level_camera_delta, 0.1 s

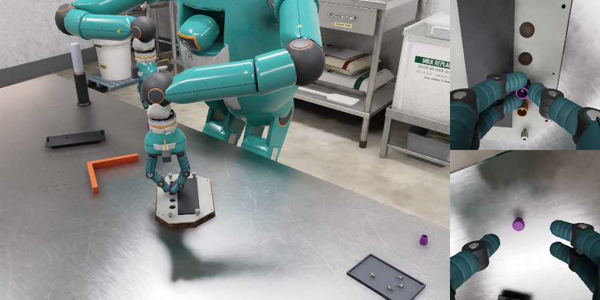R -229 538 1289, 0 100 0, 55 1 -83, 47, tips 0 -33 145, 12 31 147, -12 31 147. L -130 570 905, 4 100 2, -99 4 -10, 2, tips 0 11 145, 12 -6 146, -12 -9 147. Base. Camera 608, 0 47 88, 100 1 0

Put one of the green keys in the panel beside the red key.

R500500500500500500501t500500500i500500501m500500501 L500504499500500500498t500497499i500501500m500504499
